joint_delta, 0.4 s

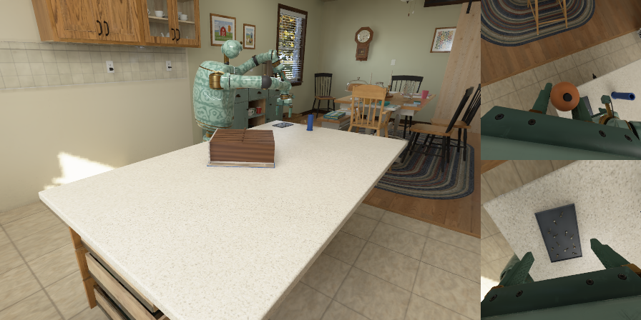R joints 103 -5 -102 63 -114 96 -14, 542 63 844, 0 -1 -100, 80 -60 0, 110. L joints 140 52 -103 116 125 -115 124, 525 271 1096, 46 21 -86, 43 -90 1, 35. Torso joints 231. Base. Camera 545 -2024 1240, -15 92 -35, 99 16 0

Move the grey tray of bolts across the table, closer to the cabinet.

R435488481460480440510500 L501500500500501499501465 B500500500
